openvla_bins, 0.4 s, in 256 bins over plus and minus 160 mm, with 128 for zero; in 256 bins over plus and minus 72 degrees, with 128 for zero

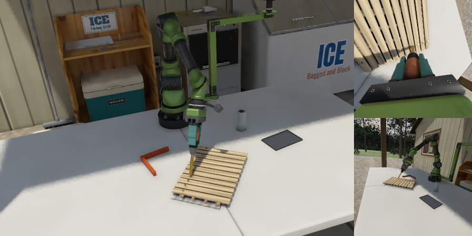R 63 86 1293, -8 99 8, -37 5 -93, 33. Camera 1622, -8 -87 -49

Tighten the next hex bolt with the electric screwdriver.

111 137 88 160 133 115 0
